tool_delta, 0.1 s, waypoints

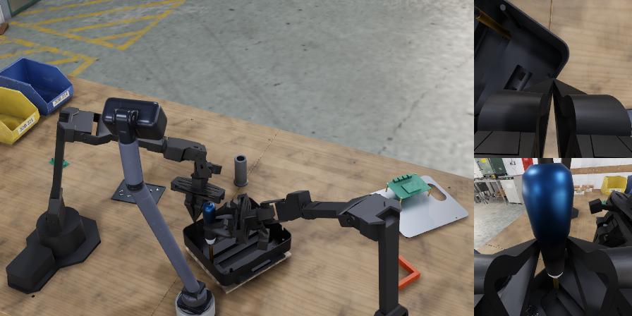R -91 1112 1104, -94 32 9, 9 0 100, 29. L -136 1190 1205, -10 97 -22, -91 0 40, 0. Camera 1282, -1 63 78, 100 2 0

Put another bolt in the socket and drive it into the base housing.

R500500500501499501496 L500500500500500500500
